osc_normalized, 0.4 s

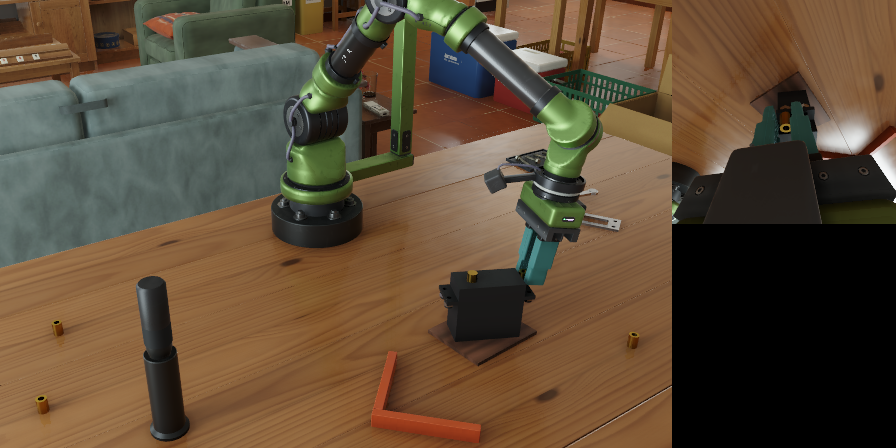R 441 88 93, -6 -15 -99, 94 -35 0, 18. Camera 1062 -653 647, -74 49 -46, 55 84 0

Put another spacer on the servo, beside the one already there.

[0.074, 0.093, 0.156, 0.022, -0.014, -0.022, 0.49]
